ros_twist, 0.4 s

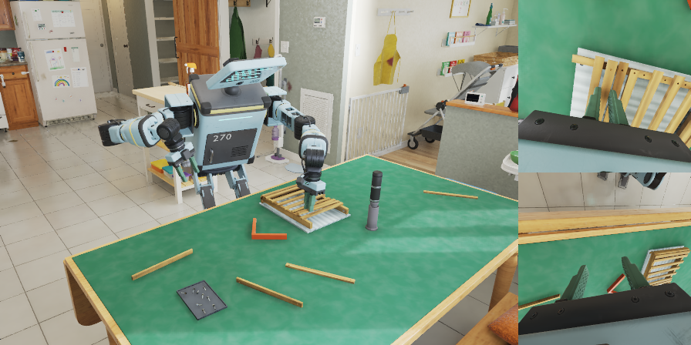R 437 -303 184, 6 33 -94, -46 85 27, 60. L 691 107 66, 2 -8 -100, -98 -21 0, 15. Base. Camera 1941 -666 804, -85 38 -37, 41 91 0

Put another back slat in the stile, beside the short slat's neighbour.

right_twist: {linear: {x: 0.000, y: 0.000, z: 0.000}, angular: {x: 0.00, y: 0.00, z: 0.00}}
right_gripper: {position: 0.060}
left_twist: {linear: {x: -0.007, y: -0.003, z: -0.003}, angular: {x: 0.00, y: 0.00, z: 0.00}}
left_gripper: {position: 0.000}
cmd_vel: {linear: {x: 0.000, y: 0.000}, angular: {z: 0.000}}
